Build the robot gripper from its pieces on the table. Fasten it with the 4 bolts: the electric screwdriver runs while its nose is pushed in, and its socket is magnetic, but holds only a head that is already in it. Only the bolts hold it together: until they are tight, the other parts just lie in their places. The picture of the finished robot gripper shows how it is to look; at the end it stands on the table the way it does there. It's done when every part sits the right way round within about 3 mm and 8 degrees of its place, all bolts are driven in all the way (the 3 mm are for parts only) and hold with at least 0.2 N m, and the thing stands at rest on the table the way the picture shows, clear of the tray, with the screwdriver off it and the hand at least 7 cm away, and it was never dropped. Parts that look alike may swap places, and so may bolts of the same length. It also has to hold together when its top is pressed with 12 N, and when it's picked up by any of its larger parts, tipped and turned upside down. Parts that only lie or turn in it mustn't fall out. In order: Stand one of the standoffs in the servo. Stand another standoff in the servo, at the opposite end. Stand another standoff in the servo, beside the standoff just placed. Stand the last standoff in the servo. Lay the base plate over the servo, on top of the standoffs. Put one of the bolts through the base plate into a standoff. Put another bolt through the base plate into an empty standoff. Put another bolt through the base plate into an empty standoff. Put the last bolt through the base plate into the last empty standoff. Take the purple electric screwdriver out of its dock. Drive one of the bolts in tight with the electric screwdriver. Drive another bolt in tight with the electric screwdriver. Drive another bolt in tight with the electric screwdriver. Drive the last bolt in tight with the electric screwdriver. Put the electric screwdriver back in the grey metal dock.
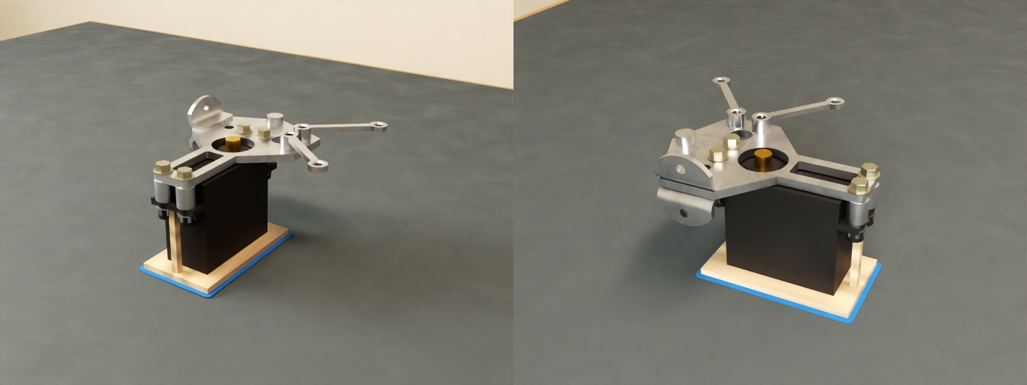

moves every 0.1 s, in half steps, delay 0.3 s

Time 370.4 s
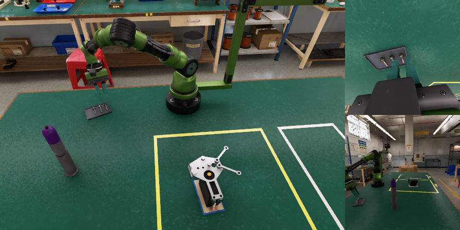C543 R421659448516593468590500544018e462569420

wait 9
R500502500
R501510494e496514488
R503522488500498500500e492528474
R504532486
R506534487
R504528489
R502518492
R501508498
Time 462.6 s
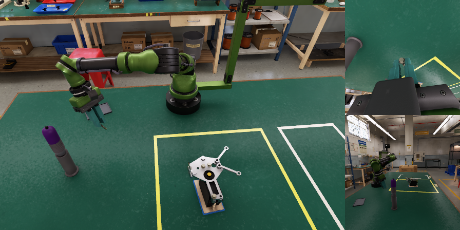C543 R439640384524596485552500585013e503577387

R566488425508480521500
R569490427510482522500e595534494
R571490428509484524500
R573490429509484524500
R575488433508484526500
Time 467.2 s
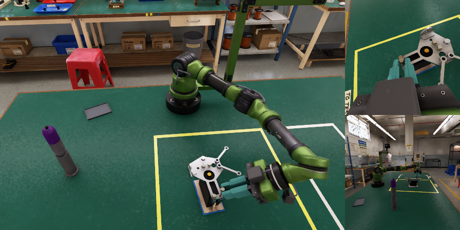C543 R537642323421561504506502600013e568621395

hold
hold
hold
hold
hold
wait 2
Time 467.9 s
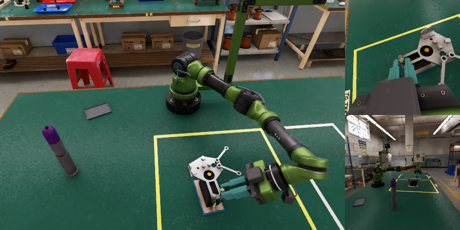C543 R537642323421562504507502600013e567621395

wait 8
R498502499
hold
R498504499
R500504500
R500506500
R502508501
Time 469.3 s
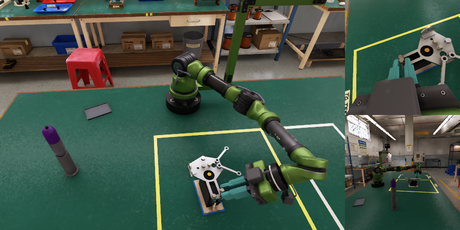C543 R537643323421562504507502600013e567621395

R502510501
hold
R500510500499500497500
R500500500501500498500
R500500500501500498500
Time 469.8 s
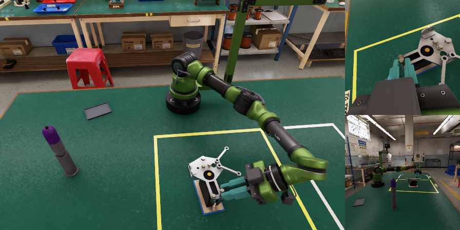C543 R537643322421561504506502600013e567622395

hold
hold
hold
hold
hold
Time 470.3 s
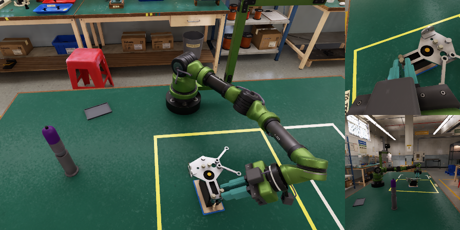C543 R537643322421561504506502600013e567622395

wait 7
R501498498
R500496500498500499500
R502496501
hold
R502500501
R500502500
R500506500
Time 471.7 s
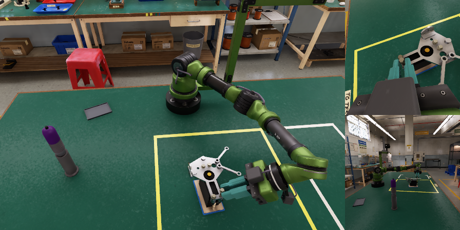C543 R538642323421562503506503600013e568621395

R500508500
hold
R500502500
hold
hold
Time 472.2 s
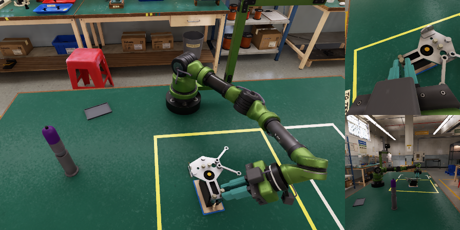C543 R538643323421562503506503600013e568622395

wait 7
R500504500
R500508500
R500508500
hold
hold
hold
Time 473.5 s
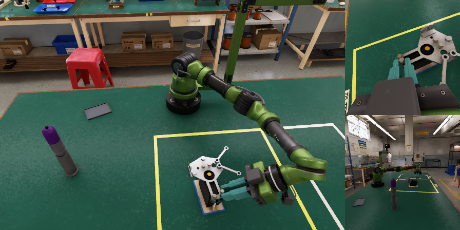C543 R538645323421562503506503600013e568623396

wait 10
R500502500
R500506500
R500510500
R500510500
R500508500500500500514
R500504500500500500505
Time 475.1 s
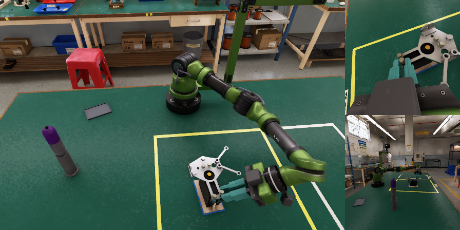C543 R538646323421562503506503600013e568623396

hold
hold
hold
hold
hold
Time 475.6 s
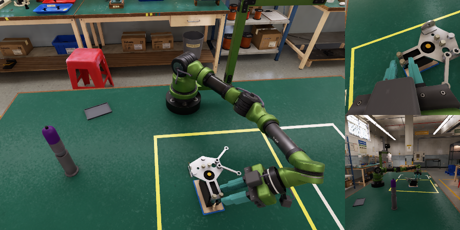C543 R538647323421562503506503600024e568624396

hold
hold
hold
hold
hold
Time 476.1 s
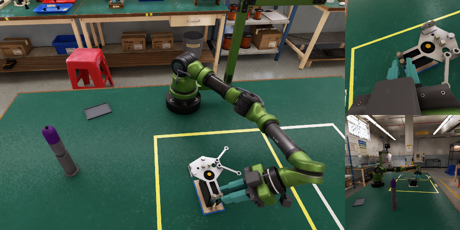C543 R538647323421562503506503600018e568624396

hold
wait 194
R500490500
R500474500
R497450501500500496500
R491424499500500493500
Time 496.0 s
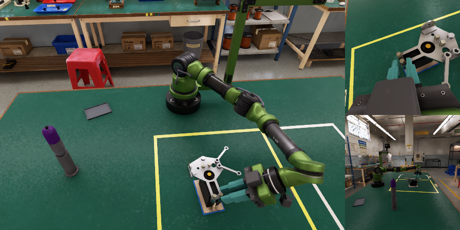C543 R538647323421562503506503600018e568624396

R479410497498502485500
R464408494498502476540
R449412495498502468540e466424482
R440416494497502463540
R436424494497504458540
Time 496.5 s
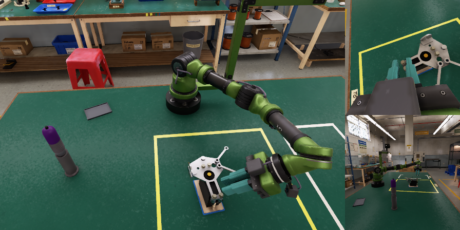C543 R536632322425566503507503600018e567613395

R434430497496506456535
R430434500495506455500
R425438501493508454500
R421442504492510451500
R418446504492510451500e372434500
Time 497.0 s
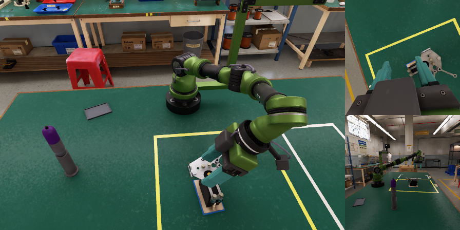C543 R518609321457590504512502599058e549587389

R416448508491510453500
R416452512488514453500e358462515
R426464514490514459500
R443472513491510469500
R454482510491508476500
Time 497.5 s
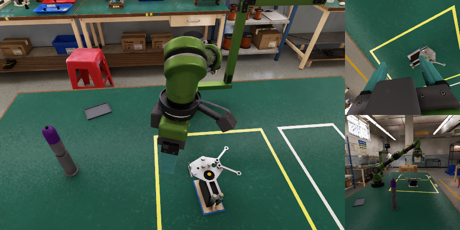C543 R497594322500600499522501598076e514572388

R456486511493508477500e430506516
R444484515491512472500e415510521
R424478525488518465500e404512531
R411476531485522463500e421498541
R408478536483524462500
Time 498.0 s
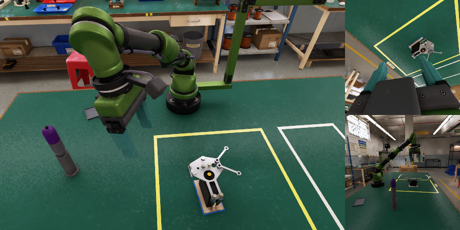C543 R482588325526596490531501595076e492572393

R409486539482524464500e462470552
R409494543480526467500
R413500548481528470500
R412508552482532473500
R415516556481534477500
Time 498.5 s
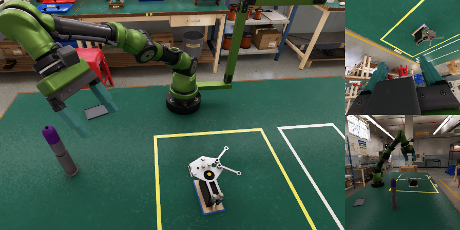C543 R461583333550581471549501587076e478570402

R418524558481534481500
R420530559482534484500
R420536559483534485500
R422544560486536489500e490496517
R428552562486536492500
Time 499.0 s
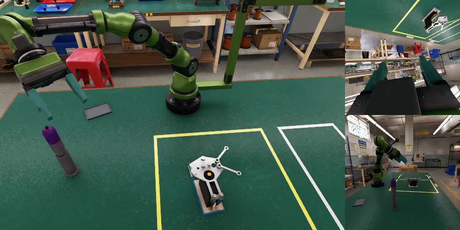C543 R436587349554559440574501567076e474561416

R436564560488536493500
R443574556490536494500
R454584545492532498500
R464594529494528499500
R477588507497518498500
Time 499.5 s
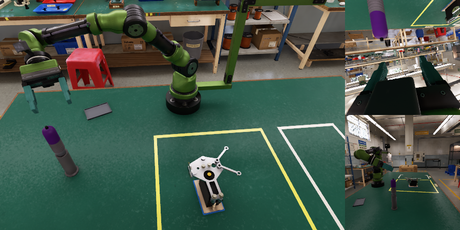C543 R416601364535544418592500539076e472561420

R490572489500510500500
R503550476
R508530472
R506514478500500500500
hold
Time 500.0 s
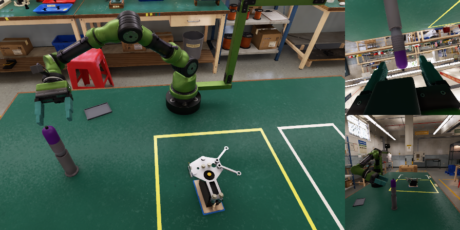C543 R410622368520541411598500522076e468566417

hold
hold
hold
hold
hold
hold
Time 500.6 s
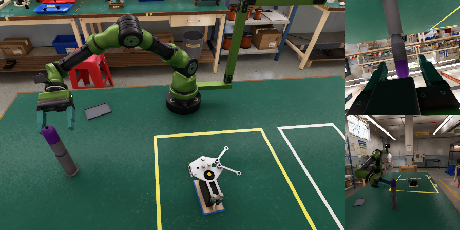C543 R411625364520541411598500522076e469567415

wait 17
R499502495500500500484
R501510479
R502518466
R504522455e503520472
R505522454
R507520453
R508518460
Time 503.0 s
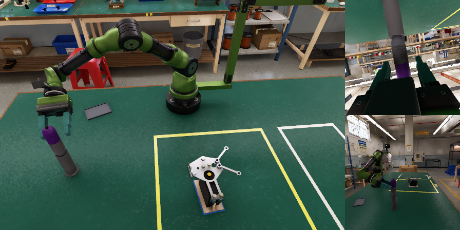C543 R411627359520540411598500522060e468568413

R506514471
R504508481
hold
hold
R499500502500500500460
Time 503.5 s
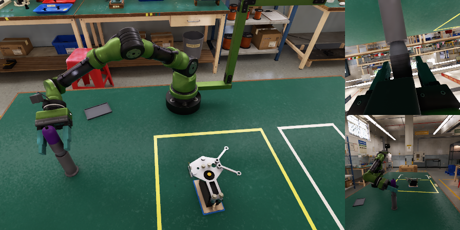C543 R413632349520541411598500522060e470573407

R499500502500500500460
R500500500500500500460
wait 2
R500500500500500500460
R500500500500500500490
R500500500500500500490
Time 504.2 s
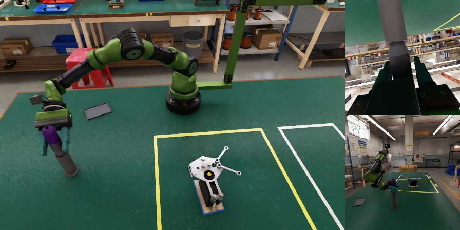C543 R413632348520540411598500522045e470573407

R500500500500500500490
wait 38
R502496501
R502484501
R502462501
R499436502
R499416502
R497402501
R498400499
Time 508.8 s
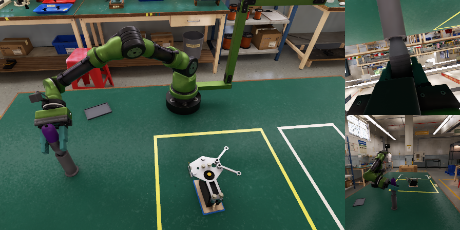C543 R413627349520541411598500522040e472570408

R501404498e517478510
R516418496500494500500
R545438492500484500500
R573456488498476499500
R596470488498468499500
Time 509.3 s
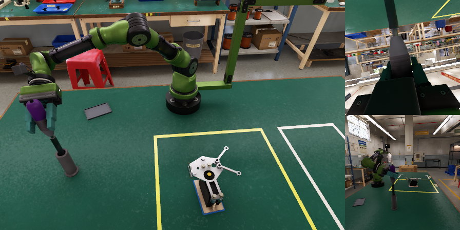C543 R413603349521541411597500522040e477562412

R607482492500462500500
R613492495500460500500
R614496501500460500500
R615498506500458500500
R615500515500458500500
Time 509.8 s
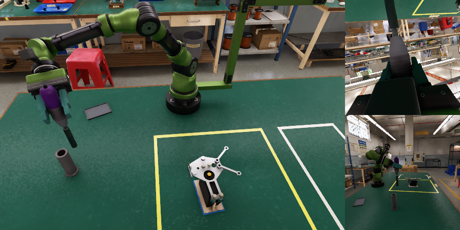C543 R433594347540540418590500544040e483556415

R613502521500458500500
R610506527500456500500
R608508530500454500500
R607512536500454500500
R607514543500454500500
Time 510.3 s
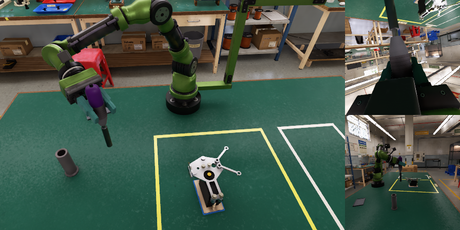C543 R463594350567540437569500573040e491550420

R601514549500454500500
R591514550500456500500
R573514546500462500500
R553510536500472500500
R532506524500482500500
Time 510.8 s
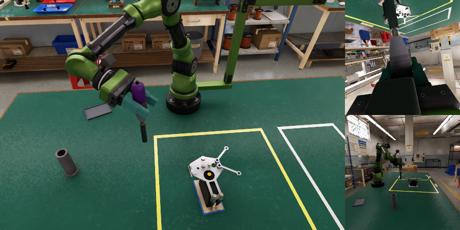C543 R490597360586540469534500594040e497546425

R514502511
hold
R500500500
hold
hold
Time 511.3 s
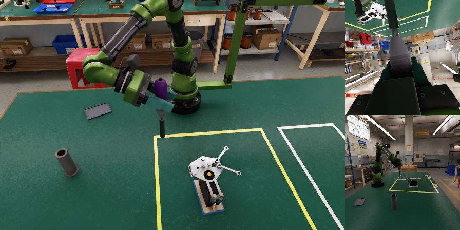C543 R503599368591541488513501599040e499545427

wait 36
R511494490
R525488473
R542484458
R557484448
R566486444500500500500
R571490445
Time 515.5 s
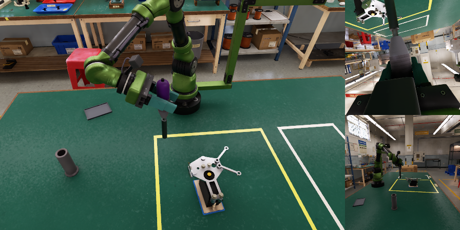C543 R505598366591540488513500599040e500545427

R573498448
R575508454
R568522461
R558536470
R539546482
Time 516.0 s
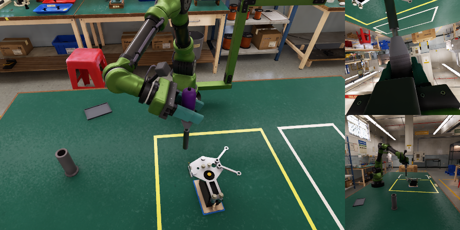C543 R525596351591540489512500599040e507546421

R518546494
R503532499
hold
R499502502
hold
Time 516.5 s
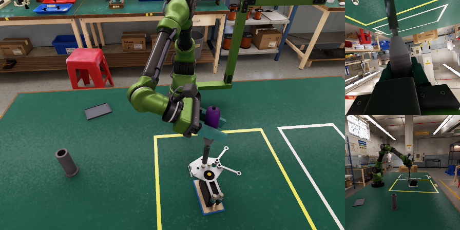C543 R536606346591540488512500599040e509548416

hold
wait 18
R498504499
R498508499
R498510499
R498508499
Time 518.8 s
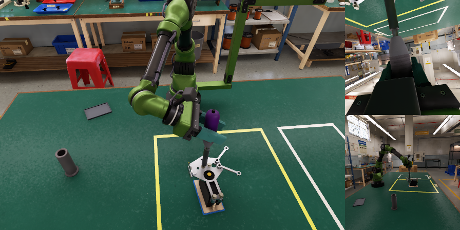C543 R536607346591540488512500599040e509548416

R500508500
R499510502
R499510502
R500510500
R500510500
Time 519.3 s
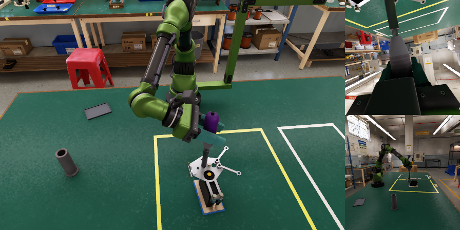C543 R535608345591540488513500599040e509548415

R502512501
hold
R499512502
hold
R500508500
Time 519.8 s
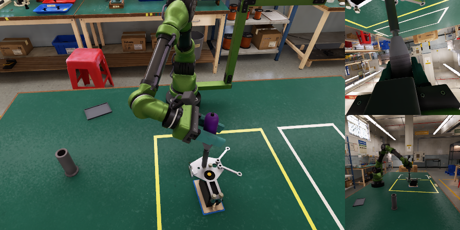C543 R535609345591540488513501599040e508548415

R500510500
R500510500
R500510500
R502510501
R502510501
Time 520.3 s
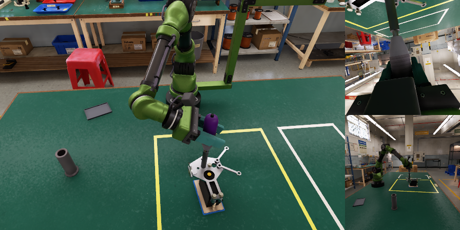C543 R535610345591540488513500599040e508549415

R500510500
R500510500
R500512500
hold
hold
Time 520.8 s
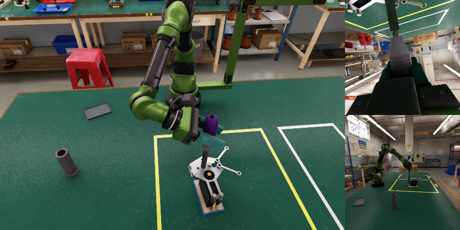C543 R535611345591541488513500599040e508549414

R501512503
hold
hold
R500512500
hold
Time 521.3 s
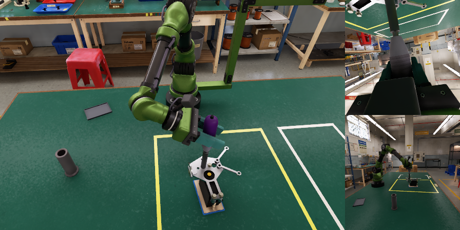C543 R535611345591540488513500599040e508549414

hold
R502512501
hold
R502512501
hold
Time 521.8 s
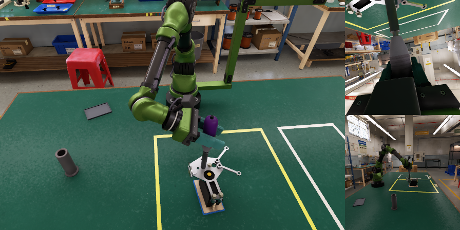C543 R535611345591540488513500599040e508549414

R499512502
hold
R502512501
R502512501
hold
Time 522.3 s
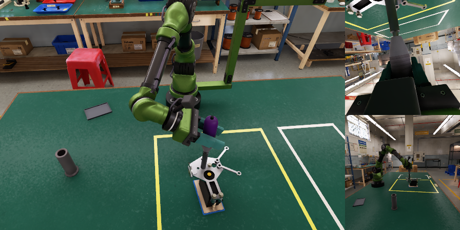C543 R535612345591540488513500599040e508549414

R500512500
hold
R501512503
R502512501
hold
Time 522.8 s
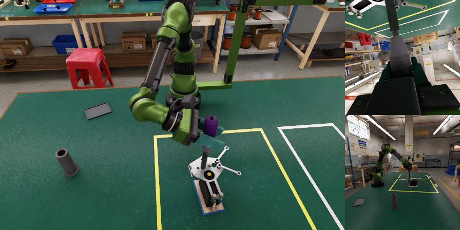C543 R535612345591540488513500599040e508549414

hold
hold
hold
hold
Re483502501
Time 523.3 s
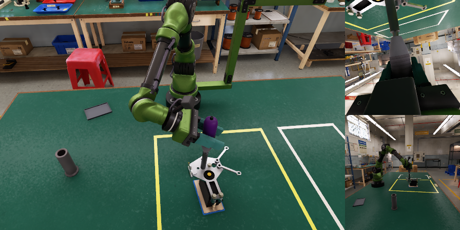C543 R535612345591540488513500599040e508549414

hold
hold
hold
hold
hold
